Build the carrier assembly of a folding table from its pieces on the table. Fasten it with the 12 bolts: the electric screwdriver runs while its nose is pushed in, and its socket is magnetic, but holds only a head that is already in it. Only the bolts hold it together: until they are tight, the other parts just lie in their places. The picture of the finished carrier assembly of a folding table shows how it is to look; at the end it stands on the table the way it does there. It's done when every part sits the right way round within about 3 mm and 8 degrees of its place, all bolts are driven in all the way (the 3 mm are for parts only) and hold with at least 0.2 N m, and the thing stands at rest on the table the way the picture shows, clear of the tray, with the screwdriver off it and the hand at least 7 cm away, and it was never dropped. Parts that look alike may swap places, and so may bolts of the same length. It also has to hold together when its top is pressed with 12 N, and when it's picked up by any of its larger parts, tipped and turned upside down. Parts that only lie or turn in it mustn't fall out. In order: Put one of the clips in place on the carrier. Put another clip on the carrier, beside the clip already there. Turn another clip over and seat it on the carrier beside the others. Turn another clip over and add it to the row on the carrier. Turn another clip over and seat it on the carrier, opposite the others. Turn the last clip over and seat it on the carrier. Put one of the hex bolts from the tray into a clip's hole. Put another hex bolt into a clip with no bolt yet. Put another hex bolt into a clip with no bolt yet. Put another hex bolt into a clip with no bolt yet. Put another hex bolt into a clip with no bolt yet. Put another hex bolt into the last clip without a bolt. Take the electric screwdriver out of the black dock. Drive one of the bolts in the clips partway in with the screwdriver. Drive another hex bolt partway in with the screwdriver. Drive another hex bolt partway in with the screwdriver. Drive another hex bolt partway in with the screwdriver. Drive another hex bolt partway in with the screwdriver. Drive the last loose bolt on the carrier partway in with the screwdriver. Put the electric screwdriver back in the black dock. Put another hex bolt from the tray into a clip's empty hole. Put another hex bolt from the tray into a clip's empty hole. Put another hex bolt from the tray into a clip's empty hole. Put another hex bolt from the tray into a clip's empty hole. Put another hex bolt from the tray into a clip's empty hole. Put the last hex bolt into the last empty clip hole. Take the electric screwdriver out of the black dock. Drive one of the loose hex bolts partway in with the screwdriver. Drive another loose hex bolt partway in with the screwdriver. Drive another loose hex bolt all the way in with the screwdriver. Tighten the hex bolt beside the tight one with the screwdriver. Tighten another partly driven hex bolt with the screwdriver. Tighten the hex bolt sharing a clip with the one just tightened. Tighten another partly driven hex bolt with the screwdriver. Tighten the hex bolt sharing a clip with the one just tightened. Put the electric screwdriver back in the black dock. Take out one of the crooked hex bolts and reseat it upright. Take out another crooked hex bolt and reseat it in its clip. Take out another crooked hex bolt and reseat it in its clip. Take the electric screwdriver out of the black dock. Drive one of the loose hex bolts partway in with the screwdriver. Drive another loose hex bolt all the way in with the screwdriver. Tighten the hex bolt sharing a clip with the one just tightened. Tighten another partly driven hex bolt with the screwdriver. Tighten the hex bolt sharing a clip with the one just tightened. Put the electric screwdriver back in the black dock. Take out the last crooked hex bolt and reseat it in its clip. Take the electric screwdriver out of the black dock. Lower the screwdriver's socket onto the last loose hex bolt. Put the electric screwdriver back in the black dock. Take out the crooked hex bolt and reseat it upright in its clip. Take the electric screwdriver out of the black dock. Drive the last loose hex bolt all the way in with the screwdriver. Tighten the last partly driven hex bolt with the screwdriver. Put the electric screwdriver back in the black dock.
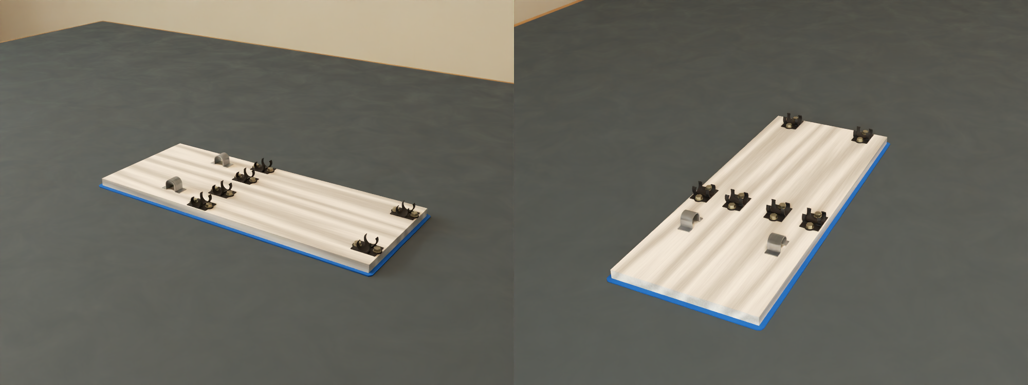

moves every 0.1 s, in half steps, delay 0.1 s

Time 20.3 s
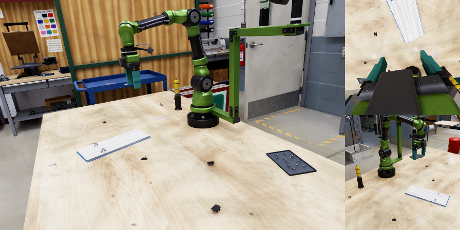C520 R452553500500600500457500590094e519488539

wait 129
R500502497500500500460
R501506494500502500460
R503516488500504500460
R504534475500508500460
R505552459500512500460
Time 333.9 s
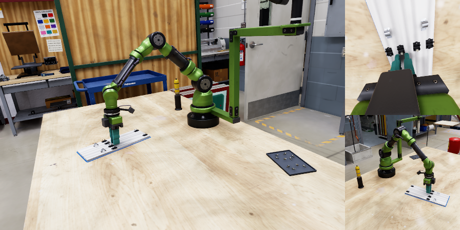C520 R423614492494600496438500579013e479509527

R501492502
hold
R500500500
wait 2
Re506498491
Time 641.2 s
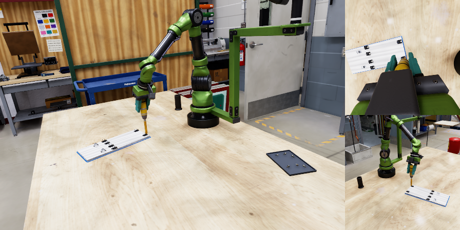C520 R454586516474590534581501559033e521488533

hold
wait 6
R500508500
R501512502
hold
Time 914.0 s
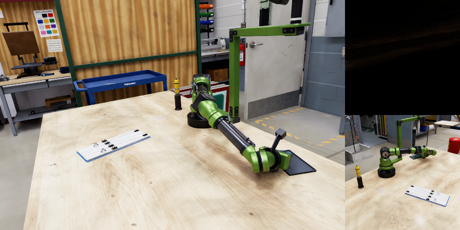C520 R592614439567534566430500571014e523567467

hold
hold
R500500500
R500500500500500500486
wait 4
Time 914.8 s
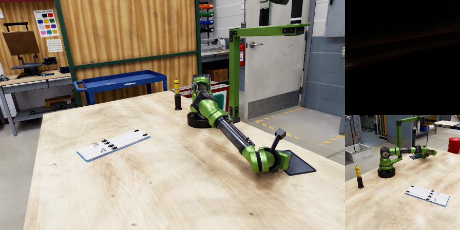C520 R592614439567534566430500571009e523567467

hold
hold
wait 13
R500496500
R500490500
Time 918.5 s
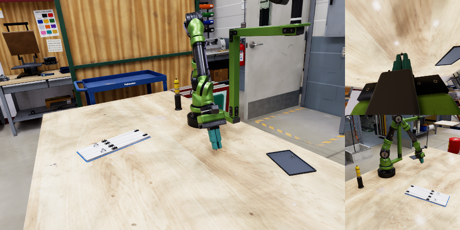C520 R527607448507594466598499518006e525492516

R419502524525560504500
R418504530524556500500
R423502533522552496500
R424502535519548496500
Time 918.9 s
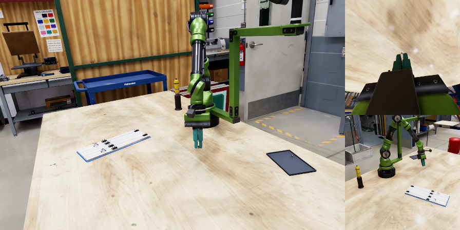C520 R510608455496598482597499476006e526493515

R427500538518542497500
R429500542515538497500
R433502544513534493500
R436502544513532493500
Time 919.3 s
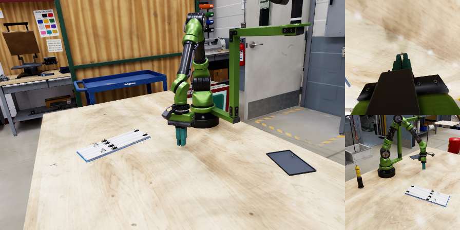C520 R495608463497600495586500449006e522494513

R438500547511528495500
R439498552508524494500
R439498552506520495500
R440500553505518496500
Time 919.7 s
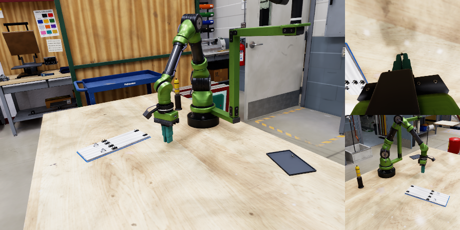C520 R481608474501600501575500434006e517494514

R444500555505514496500
R445500557505512496500
R445500557503512498500
R446500559503510498500
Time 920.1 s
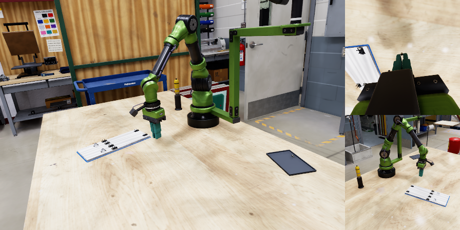C520 R469608486504600504568500426006e512495515

R451500558502506499500
R454500556502506499500
R460500547
R469502535503504500500
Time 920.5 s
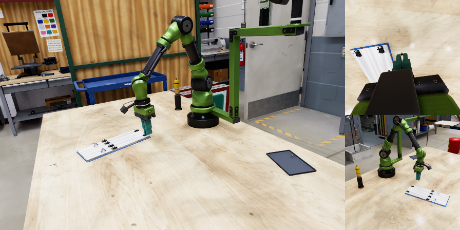C520 R459608498505600505565500424006e507495517

R481508521
R493516510
R498516504
R498512501
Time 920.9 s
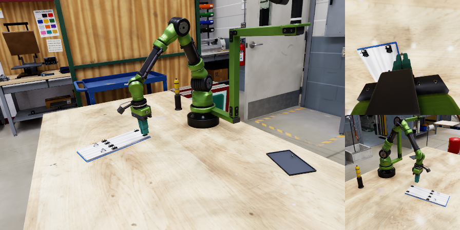C520 R457610501505600506564501423006e505497516

R500506500
hold
hold
hold
hold
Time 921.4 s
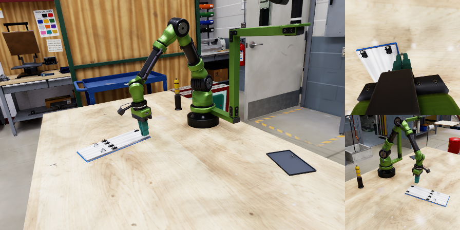C520 R457611501505600506564501423006e504497516

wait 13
R498500501
R496500505
R489502513
R482504523
R477504529
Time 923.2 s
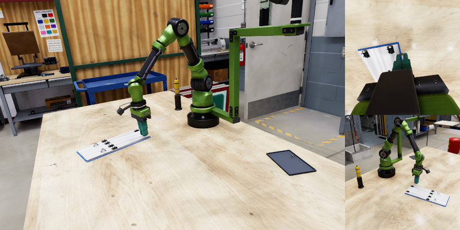C520 R455611503505600506564501423006e503497516

R477504529
R482504520
R491504511
R496508505500498500500
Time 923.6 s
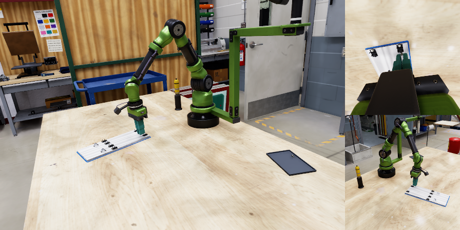C520 R451612508505600506564501423006e500498517

R498512501
R500512500
hold
R500504500
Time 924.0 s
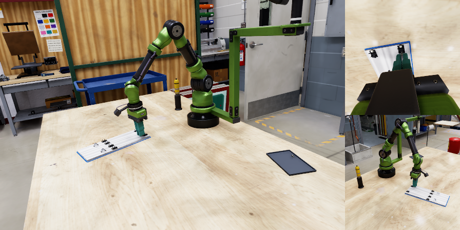C520 R451614508505600506564501423006e499499516

hold
hold
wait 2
Re508504484
hold
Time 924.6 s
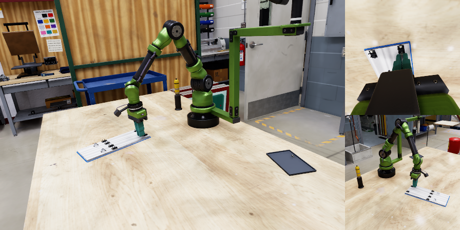C520 R451615508505600506564501423006e499500515

hold
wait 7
R500500500500502500500
hold
R500502500
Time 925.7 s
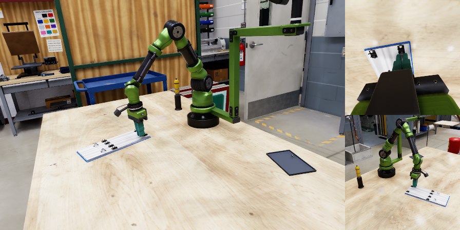C520 R451615508505600506564501423006e500500514

R500504500
R500504500
R500504500
hold
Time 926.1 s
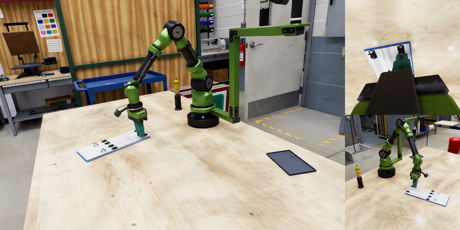C520 R451615508505600506564501423006e499500514

hold
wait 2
Re504502492
hold
hold
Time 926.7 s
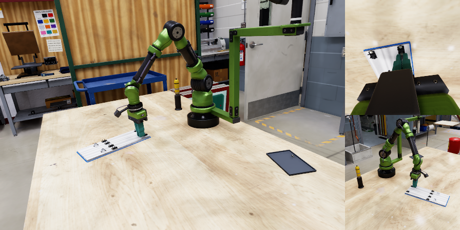C520 R451615508505600506564501423006e500500513

hold
hold
hold
hold
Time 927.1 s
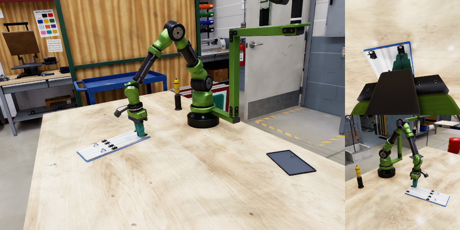C520 R451615508505600506564501423006e500500513

hold
hold
R500500500500498500500
hold
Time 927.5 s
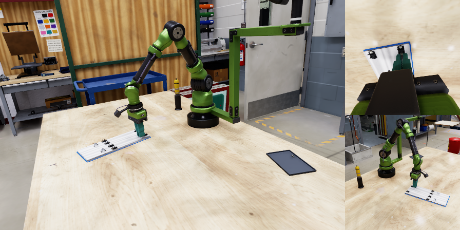C520 R451615508505600506564501423006e500500513

R500502500
R500504500
R500506500
hold
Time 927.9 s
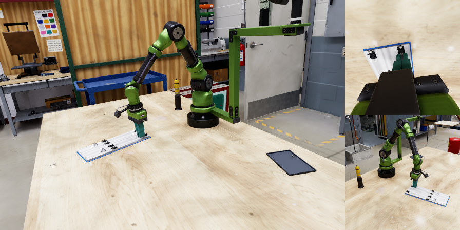C520 R451616508505600506564501423006e499501513

R500504500
hold
hold
hold
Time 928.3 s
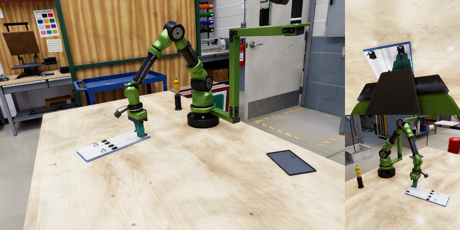C520 R451616508505600506564501423006e499501512

Re501504492
hold
hold
hold
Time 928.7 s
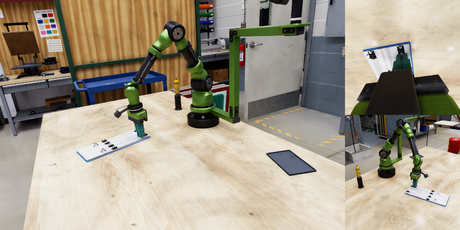C520 R451616508505600506564501423006e500501512

hold
R500502500
R500500500
R500498500500498500500
R500498500500496500500
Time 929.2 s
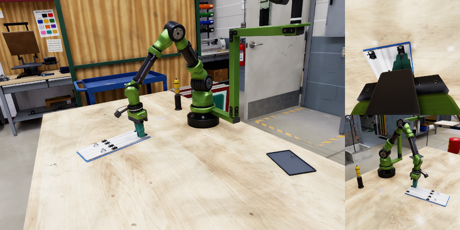C520 R451616508505600506565501424006e500501512

R500498500500494500500
R500500500500494500500
hold
R500502500
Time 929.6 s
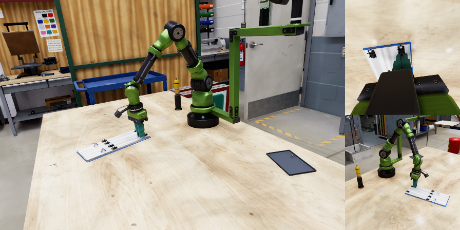C520 R451616508505600506567501426006e500501512

R500504500
hold
hold
hold
hold
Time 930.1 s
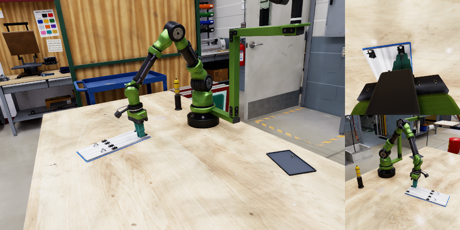C520 R451616508505600506567501426006e500501512

hold
Re504506485
hold
hold
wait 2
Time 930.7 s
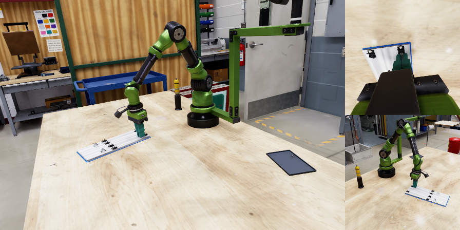C520 R451616508505600506567501426006e501501510

hold
R500500500
R498498501500502500500
R498498501500504500500
hold
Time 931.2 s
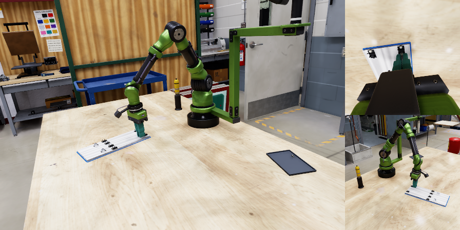C520 R451616508505600506566501425006e501501510

R500502500
R500504500
R500504500
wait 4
Re500504490
hold
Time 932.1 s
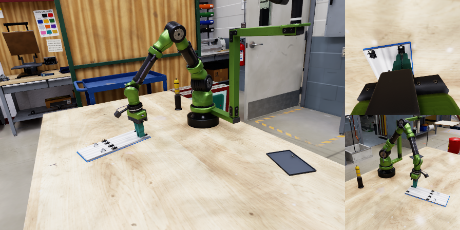C520 R451616508505600506566501425006e501502509

hold
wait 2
R500502500
R500498500
R502498499500498500500
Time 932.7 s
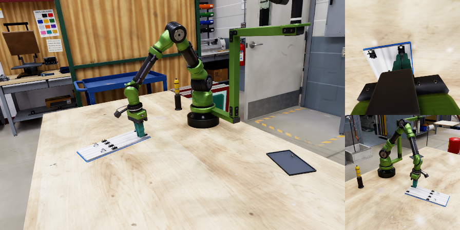C520 R451616508505600506566501425006e501502509

R502498499500496500500
R502502499
hold
R500504500
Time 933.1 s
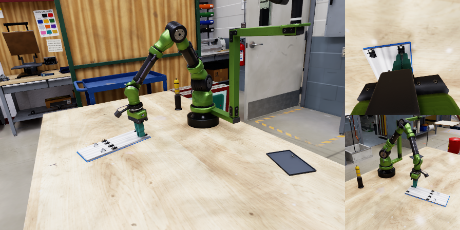C520 R451616508505600506567501426006e501502509

R500504500
hold
hold
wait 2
Re501504492
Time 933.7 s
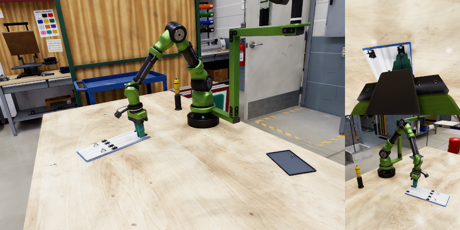C520 R451616508505600506567501426006e501502509

hold
hold
hold
hold
hold
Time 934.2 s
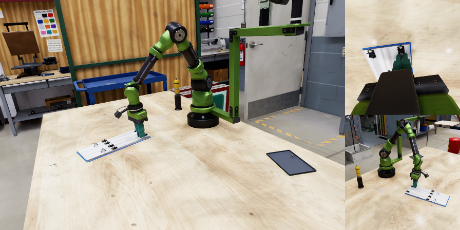C520 R451616508505600506567501426006e501502508

R500502500500500500514
R500500500500500500507
hold
hold
hold
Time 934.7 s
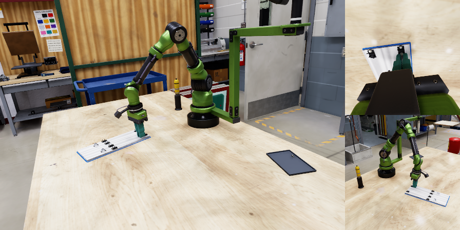C520 R451616508505600506567501426009e501502508

hold
hold
R500498500
R500494500
R499488498
